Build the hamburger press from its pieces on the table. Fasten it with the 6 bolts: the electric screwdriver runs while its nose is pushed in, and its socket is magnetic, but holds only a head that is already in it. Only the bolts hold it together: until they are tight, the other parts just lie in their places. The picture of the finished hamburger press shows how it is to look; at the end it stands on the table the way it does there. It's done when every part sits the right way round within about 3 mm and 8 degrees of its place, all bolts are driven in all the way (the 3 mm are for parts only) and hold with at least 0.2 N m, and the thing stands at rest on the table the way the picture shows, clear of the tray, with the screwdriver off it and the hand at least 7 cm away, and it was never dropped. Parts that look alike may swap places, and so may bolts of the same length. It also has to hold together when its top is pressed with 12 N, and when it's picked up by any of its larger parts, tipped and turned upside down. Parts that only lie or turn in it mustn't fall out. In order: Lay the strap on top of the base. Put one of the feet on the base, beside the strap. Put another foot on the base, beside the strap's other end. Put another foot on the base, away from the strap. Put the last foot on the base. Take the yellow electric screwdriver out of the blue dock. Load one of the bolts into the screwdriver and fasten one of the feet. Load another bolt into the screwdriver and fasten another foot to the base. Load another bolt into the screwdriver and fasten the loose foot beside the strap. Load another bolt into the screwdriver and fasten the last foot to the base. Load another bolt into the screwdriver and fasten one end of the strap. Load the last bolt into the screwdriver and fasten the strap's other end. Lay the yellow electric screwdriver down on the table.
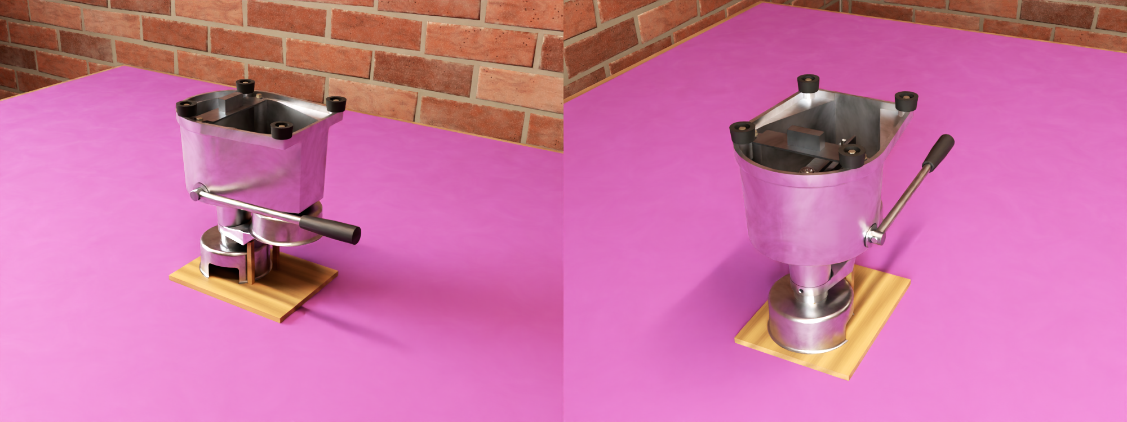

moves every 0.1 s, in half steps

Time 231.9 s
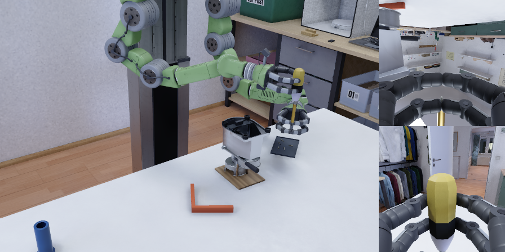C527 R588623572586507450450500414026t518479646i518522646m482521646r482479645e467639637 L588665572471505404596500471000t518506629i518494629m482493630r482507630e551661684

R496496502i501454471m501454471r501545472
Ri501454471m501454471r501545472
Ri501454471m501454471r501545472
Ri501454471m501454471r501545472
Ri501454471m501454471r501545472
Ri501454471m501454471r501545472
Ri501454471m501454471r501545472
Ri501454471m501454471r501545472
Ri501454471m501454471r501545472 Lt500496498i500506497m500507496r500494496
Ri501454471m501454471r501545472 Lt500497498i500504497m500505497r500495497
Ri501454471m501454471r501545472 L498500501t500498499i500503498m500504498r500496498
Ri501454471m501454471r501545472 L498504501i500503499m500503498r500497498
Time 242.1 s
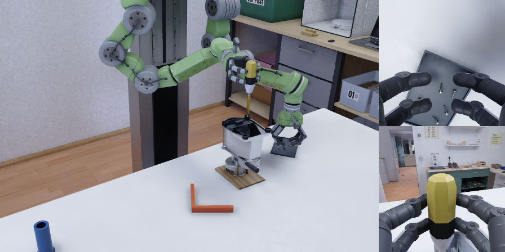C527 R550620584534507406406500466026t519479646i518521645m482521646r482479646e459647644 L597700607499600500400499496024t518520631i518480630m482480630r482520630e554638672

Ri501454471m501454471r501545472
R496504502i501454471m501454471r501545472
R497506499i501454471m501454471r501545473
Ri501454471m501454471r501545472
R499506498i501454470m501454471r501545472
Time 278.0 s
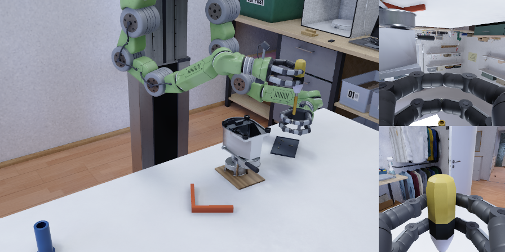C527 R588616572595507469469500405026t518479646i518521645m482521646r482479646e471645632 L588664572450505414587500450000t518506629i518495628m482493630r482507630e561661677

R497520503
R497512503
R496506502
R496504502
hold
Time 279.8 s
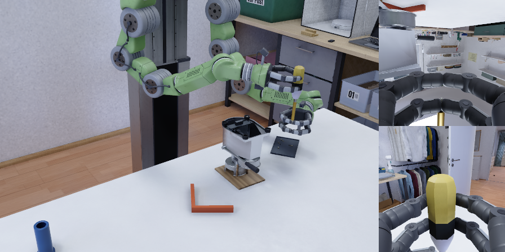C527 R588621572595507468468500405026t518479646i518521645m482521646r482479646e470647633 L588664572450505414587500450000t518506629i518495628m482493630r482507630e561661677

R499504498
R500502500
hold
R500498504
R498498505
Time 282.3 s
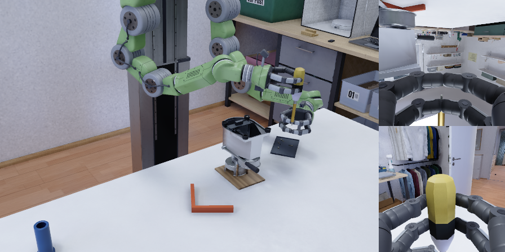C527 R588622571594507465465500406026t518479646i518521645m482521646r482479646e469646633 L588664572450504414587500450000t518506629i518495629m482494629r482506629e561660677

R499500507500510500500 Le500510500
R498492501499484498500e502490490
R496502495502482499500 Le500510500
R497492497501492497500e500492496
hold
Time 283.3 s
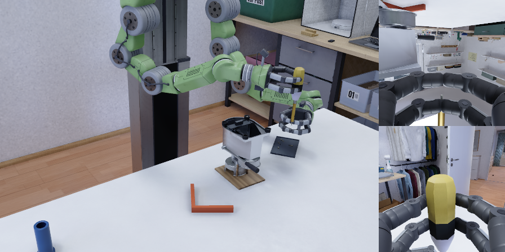C527 R588622572594507467467500406026t518479646i518521645m482521646r482479646e469645634 L588664572450504414587500450000t518506629i518495629m482494629r482506629e561660677

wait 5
Lt500496498i500507497m500508496r500492496
Rt501533483 Lt500497499i500505498m500507497r500494497
L498500501i500504498m500505497
L498502501t500497499i500503498m500505498r500495498
L498504501t500498499m500504498r500496498
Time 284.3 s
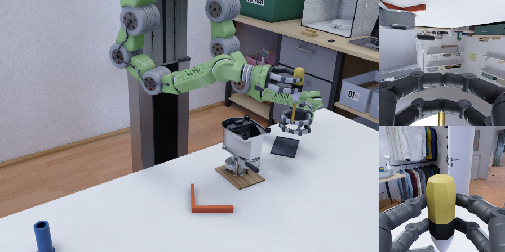C527 R588622572594507467467500406026t519479646i518521645m482521646r482479646e469645634 L588664572450504414587500450000t518507630i518495629m482494630r482506630e562660677

Rr500544473 L498512501i500503499
L498520501i500503499m500503499r500497499
L496524502
L496522502i500502499
L498514501
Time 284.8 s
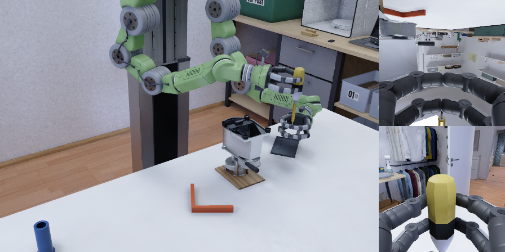C527 R588622572594507467467500406026t519479646i518521645m482521646r482479646e469645634 L588670572450504414587500450000t518507630i518494630m482494630r482506630e562661676

hold
hold
hold
hold
hold
hold
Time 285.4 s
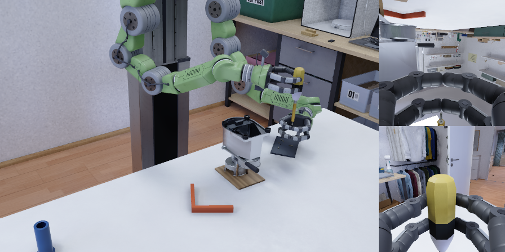C527 R588622572594507467467500406026t519479646i518521645m482521646r482479646e469645634 L588670572450504414587500450000t518507630i518494630m482494630r482506630e562661676

hold
hold
Rm500454471
hold
hold
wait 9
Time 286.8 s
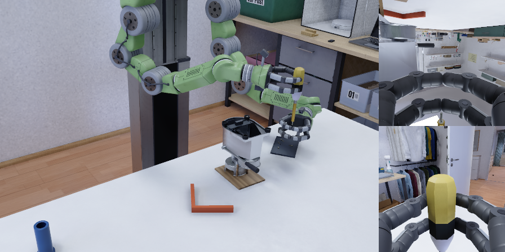C527 R588622572594507467467500406026t519479646i518521645m482521646r482479646e469645634 L588670572450505414587500450000t518507630i518494630m482494630r482506630e562661676

R496494502 L497500503503498501500t500499500i500502499m500502499r500498499
R493490499 L500502509509496500500t500504500i500496500m500497500r500503500
R485482496501500502500 L502506519517494499500t500510501i500489500m500489500r500511500
R473474488502502504500 L505512531526492499500t500512500i500486500m500487500r500513500
R458468480502506504500 L508518541538488500500i500489501
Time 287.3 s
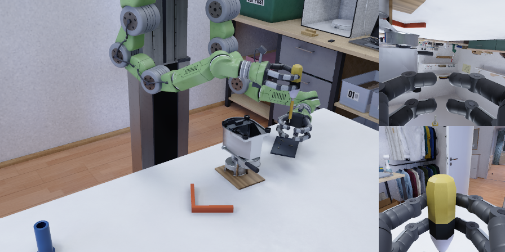C527 R584618570594509466466500406026t519479646i518521645m482521646r482479646e468643633 L589673577455518413589508455017t518517631i518484630m482484630r482516630e559662679

R440468470502512504500 L511522548547482501500t500505500
R431472466500514500500 L513522551551478501500m500497500r500503500
R430482464498516496500 L511524552551478501500
R438492465498516496500 L513524551553478500500
R450504473498514496500 L510526550553478500500
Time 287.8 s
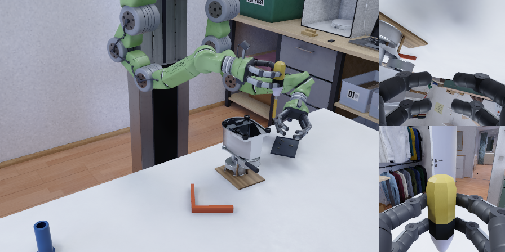C527 R567614561589508455455500411026t519479646i518521645m482521646r482479646e462643636 L593680590471556422595524481024t518520631i518480631m482480630r482520630e553661685

R465510481499510498500 L509526549553478500500
R481512491 L509526549553476500500
R492506497499502498500 L509524549554476497500
L507526549554478497500
L507526549552478498500
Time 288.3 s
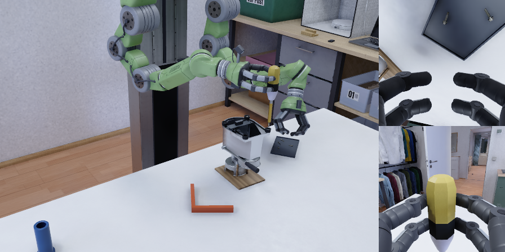C527 R564616558587507452452501413026t519479646i518521645m482521646r482479646e459644638 L596688604486586452596524514024t518520631i518480631m482480630r482520630e552658685

L508528551552476498500
L508530551552474498500
L507530549552474498500
L507528548552476498500
L505526544546480499500
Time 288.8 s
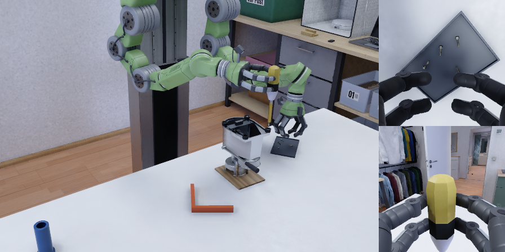C527 R564616558587507452452501413026t519479646i518521645m482521646r482479646e459644638 L599696618494600493589509544024t518520631i518480631m482480630r482520630e553653679

L503520536536484497500
L501514526525488497500
L501506517516492497500
Ri500455473
hold
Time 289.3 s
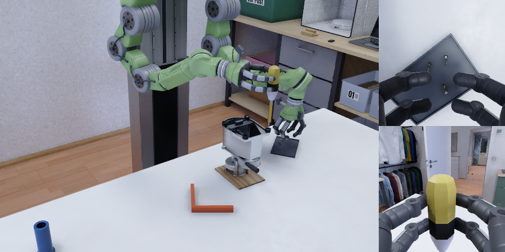C527 R564616558587507452452501413026t519479646i518521645m482521646r482479646e459644638 L600699623496600509586499552024t518520631i518480631m482480630r482520630e554650676

hold
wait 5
R499498503
R499504503
R497512503
R496512502i501455473r501545473
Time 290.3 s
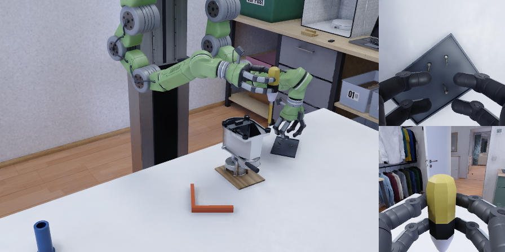C527 R564618559587507452452501413026t519479646i518521645m482521646r482479646e459645638 L600699623496600509586499552024t518520631i518480631m482480630r482520630e554650676

R496510502i501455473m501454471r501545473
R498506501t499533483i501455473m501454471r501545473
R498508501i501455473m501454471r501545473
R498506501i501455473m501454471r501545473
R498506501t500533482i501455473m501454471r501544473
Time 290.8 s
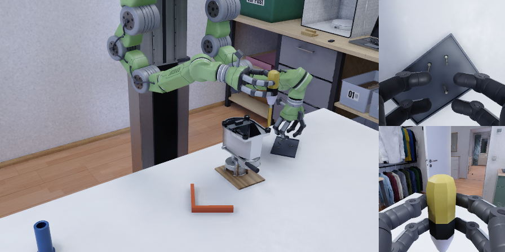C527 R564620558587506452452501413026t518479646i518521645m482521646r482479646e459646639 L600699623496600509586499552024t518520631i518480631m482480630r482520630e554650676

Ri501455473m501454471
R501508502i501455473m501454471
Ri501455473m501454471
R499508503i501455473m501454471r501544473
Ri501455473m501454471r501544473
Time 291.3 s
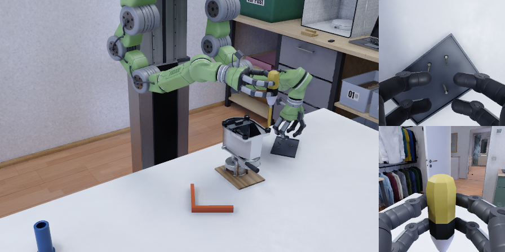C527 R564620558587506452451501413026t518479646i518521645m482521646r482479645e459646639 L600699623496600509586499552024t518520631i518480631m482480630r482520630e554650676

R497508503i501455473m501454471r501544473
Ri501455473r501544473
R498508501r501544473
R497508499
R499508498
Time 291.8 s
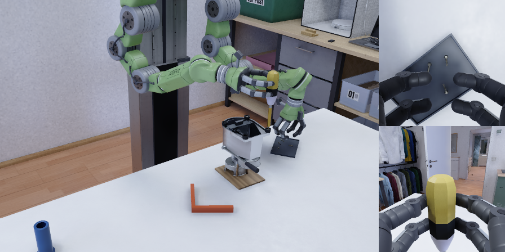C527 R564620558587506452451500413026t518479646i518521645m482521646r482479646e458646639 L600699623496600509586499552024t518520631i518480631m482480630r482520630e554650676

hold
R501510502
hold
R501510502
hold
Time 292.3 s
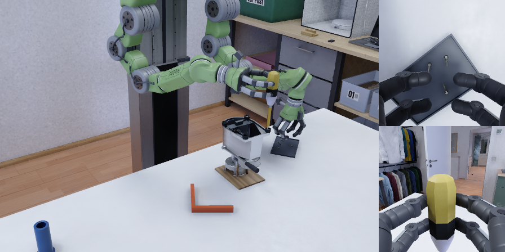C527 R564621558587506452451500413026t518479646i518521645m482521646r482479645e459646639 L600699623496600508586499552024t518520631i518480631m482480630r482520630e554650676

hold
R500510500
hold
hold
hold
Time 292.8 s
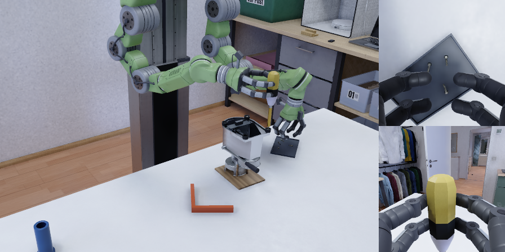C527 R564621558587506452451500413026t518479646i518521645m482521646r482479645e459646639 L600699623496600508586499552024t518520631i518480631m482480630r482520630e555650676

hold
hold
hold
hold
R501506502
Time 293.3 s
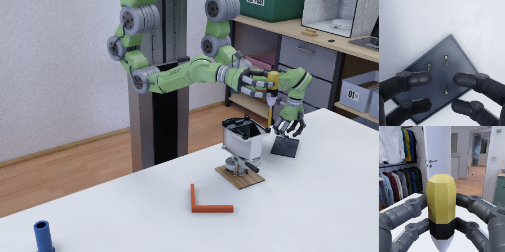C527 R564621558587506452451500413026t518479646i518521645m482521646r482479645e459646639 L600699623496600508586499552024t518520631i518480631m482480630r482520630e555650676

R499502503
R499498503
R498498505
hold
R498504505
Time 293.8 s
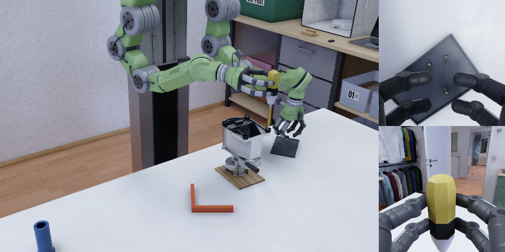C527 R564620559587507452451500413026t518479646i518521645m482521646r482479645e459645639 L600699623496600509586499552024t518520631i518480631m482480630r482520630e554650676

R499508503
R499512503
R499514503
hold
hold
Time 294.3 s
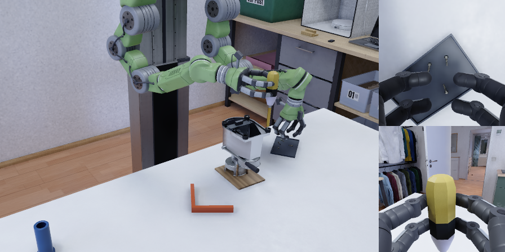C527 R564621559587506452451500413026t518479646i518521645m482521646r482479645e458646639 L600699623496600508586499552024t518520631i518480631m482480630r482520630e554650676

hold
R498510501
hold
hold
R499508498
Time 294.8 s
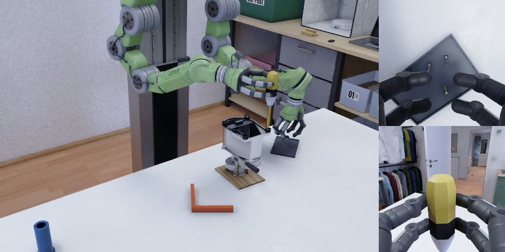C527 R564621559587506452452500413026t518479646i518521645m482521646r482479645e458646639 L600699623496600508586499552024t518520631i518480631m482480630r482520630e555650676

hold
R502510499
hold
hold
R501508502
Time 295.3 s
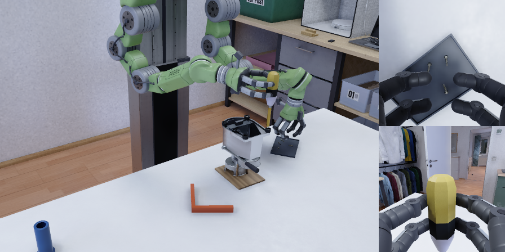C527 R564621559587506452452500413026t518479646i518521645m482521646r482479645e458646639 L600699623496600508586499552024t518520631i518480631m482480630r482520630e555650676

hold
R502508504
hold
R500508504
hold
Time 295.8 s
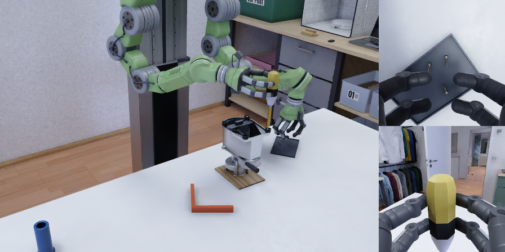C527 R564621559587506452451500413026t518479646i518521645m482521646r482479645e458646639 L600699623496600508586499552024t518520631i518480631m482480630r482520630e555650676

R499510503
R498510501
hold
hold
hold
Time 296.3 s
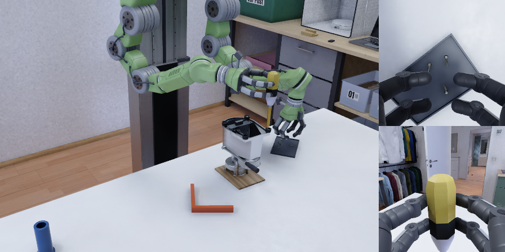C527 R564621559587506452451500413026t518479646i518521645m482521646r482479645e458646639 L600699623496600509586499552024t518520631i518480631m482480630r482520630e554650676

hold
hold
hold
hold
hold
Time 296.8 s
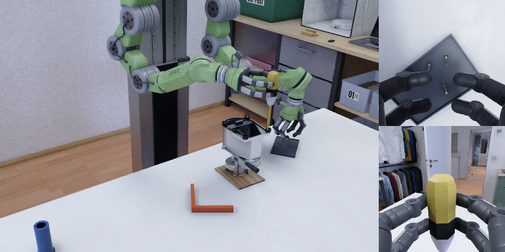C527 R564621559587506452452500412026t518479646i518521645m482521646r482479645e458646639 L600699623496600508586499552024t518520631i518480631m482480630r482520630e555650676

hold
hold
Ri500455472
R500502500
R500496500
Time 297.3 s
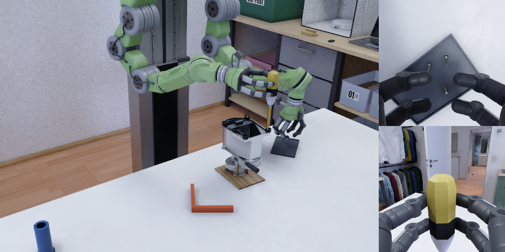C527 R564620559587506452452501412026t518479646i518521645m482521646r482479645e458646639 L600699623496600508586499552024t518520631i518480631m482480630r482520630e555650676

R499494498
hold
hold
R497502503
R497506503
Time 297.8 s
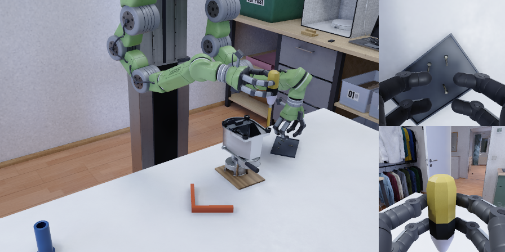C527 R564620559587507452452501413026t518479646i518521645m482521646r482479645e459645639 L600699623496600509586499552024t518520631i518480631m482480630r482520630e554650676

R498510501
R500510500
R501508497
R502508499
hold
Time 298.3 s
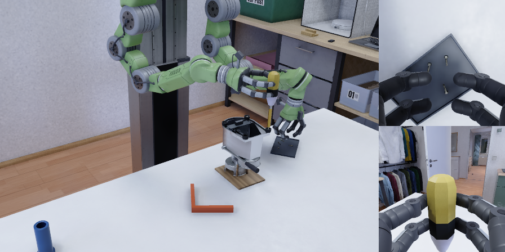C527 R564622559587507452452501413026t518479646i518521645m482521646r482479645e459646639 L600699623496600508586499552024t518520631i518480631m482480630r482520630e555650676

R499506503
hold
R496496506
R495496504
hold
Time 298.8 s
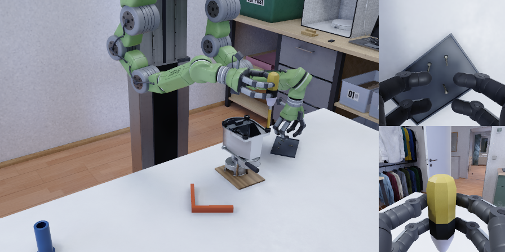C527 R564622559587507452452501413026t518479646i518521645m482521646r482479645e458646639 L600699623496600509586499552024t518520631i518480631m482480630r482520630e554650676

R496498500
hold
R497498499
hold
R499498498
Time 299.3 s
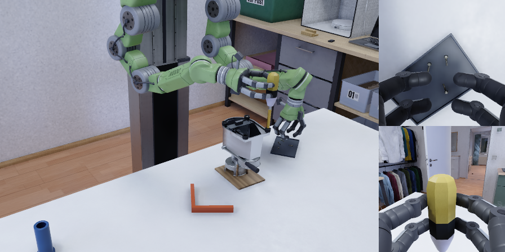C527 R564622559587507452452501413026t518479646i518521645m482521646r482479645e458646639 L600699623496600509586499552024t518520631i518480631m482480630r482520630e554650676

hold
hold
R499496503
hold
R500498504
R498498505
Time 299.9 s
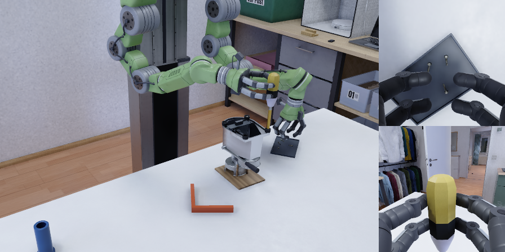C527 R564622558587507452452501413026t518479646i518521645m482521646r482479645e458646639 L600699623496600509586499552024t518520631i518480631m482480630r482520630e554650676

hold
hold
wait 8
R498498501
R499498498
hold
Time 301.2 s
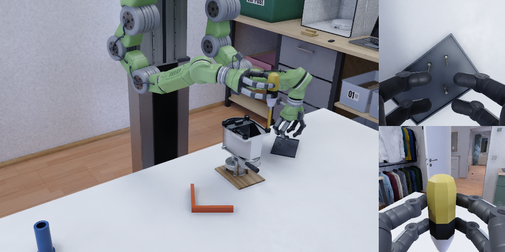C527 R564622558587507452452501413026t518479646i518521645m482521646r482479645e458646639 L600699623496600509586499552024t518520631i518480631m482480630r482520630e554650676

R498502501
R498506501
R498510501
R498512501
R500510500
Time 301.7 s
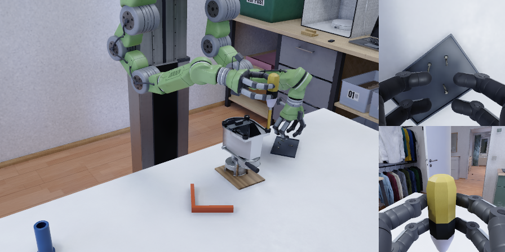C527 R564622558587506452452501413026t518479646i518521645m482521646r482479645e458646639 L600699623496600508586499552024t518520631i518480631m482480630r482520630e554650676

R501508497
R502508499r500544474
R501508502
R500506504
R498506505
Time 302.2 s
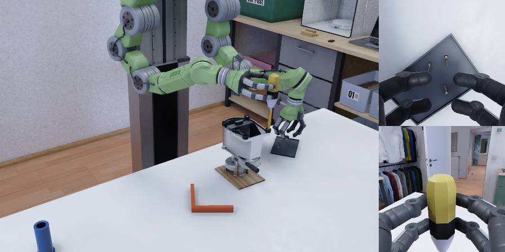C527 R565623558587506452451501413026t518479646i518521645m482521646r482479645e459646639 L600699623496600508586499552024t518520631i518480631m482480630r482520630e554650676

hold
R497506503
R496506502
hold
R496508500
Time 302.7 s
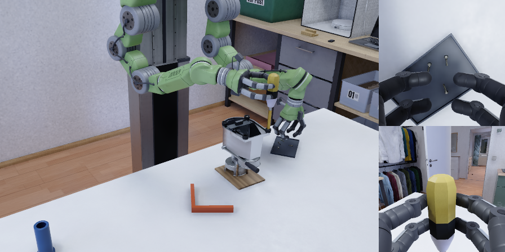C527 R564623558587506452452500413026t518479646i518521645m482521646r482479645e458646639 L600699623496600509586499552024t518520631i518480631m482480630r482520630e554650676

hold
R497506499
R499506498
hold
R499508498
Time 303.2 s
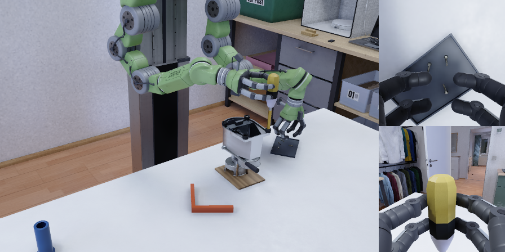C527 R564623558587506452452501412026t518479646i518521645m482521646r482479645e458646639 L600699623496600508586499552024t518520631i518480631m482480630r482520630e554650676

R500508500
hold
R499506503
hold
hold
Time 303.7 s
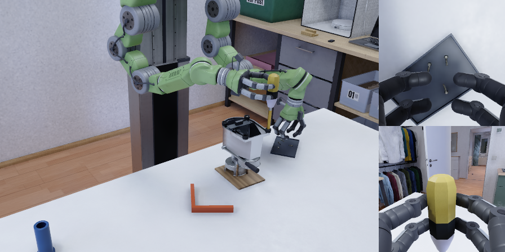C527 R564623558587506452452501413026t518479646i518521645m482521646r482479645e458646639 L600699623496600509586499552024t518520631i518480631m482480630r482520630e554650676

hold
hold
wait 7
R499502503
R499496503
R498498501
